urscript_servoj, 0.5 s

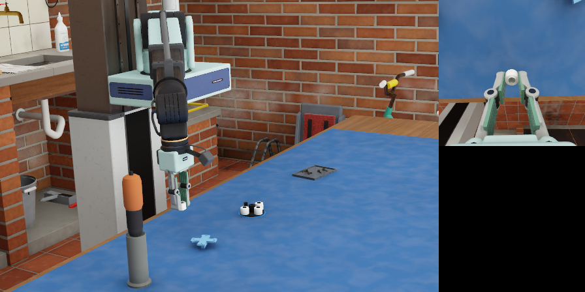R joints 51 80 103 90 2 -81 130, 453 -493 820, 1 4 -100, -2 -100 -4, 19. Torso joints 677. Base. Camera 1461 -1806 1379, -54 80 -25, 83 55 -4
servoj([0.8945, 1.3877, 0.103, 0.090, 0.0305, -1.4143, 2.2622])
rq_move(203)
set_torso([0.677])
set_base([0.000, 0.000, 0.0000])

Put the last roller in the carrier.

servoj([0.7495, 1.3791, 0.093, 0.081, 0.2000, -1.4824, 2.6194])
rq_move(232)
